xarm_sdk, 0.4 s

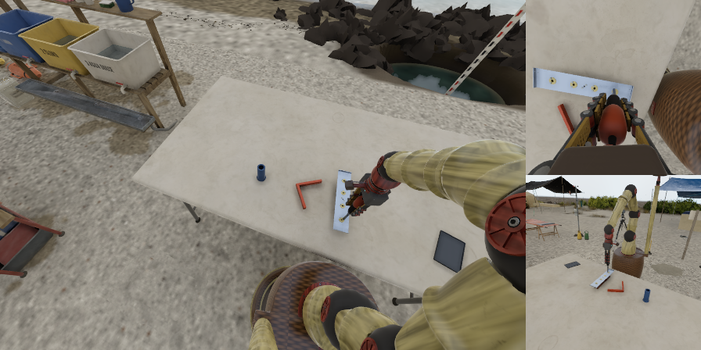R 386 -94 169, 1 0 -100, -99 -12 -1, 31. Base. Camera 38 203 874, 53 8 -85, 16 -99 0
arm.set_servo_cartesian([386.2, -94.4, 169.3, -179.6, 0.1, -83.3])
arm.set_gripper_position(198)
base.move(0.0, 0.0, 0.0)

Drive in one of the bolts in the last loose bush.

arm.set_servo_cartesian([384.6, -93.7, 153.8, -179.1, 0.0, -83.3])
arm.set_gripper_position(96)
